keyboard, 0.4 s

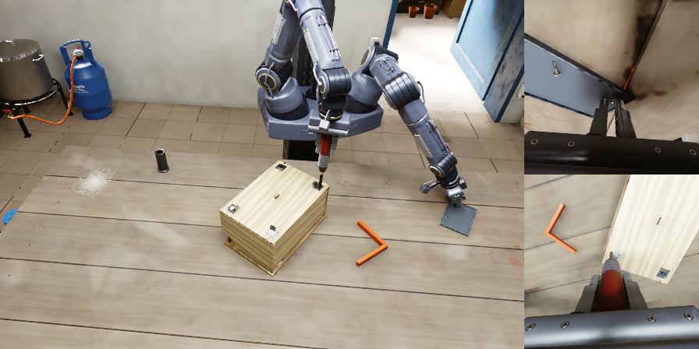R 194 710 897, 1 100 1, -97 0 25, 31. L 727 1014 974, 53 85 1, -1 0 100, 10. Base. Camera 1033, 1 67 74, 100 -1 0

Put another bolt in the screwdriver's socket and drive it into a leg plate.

R> a1 w2 x10 L> f1 x2
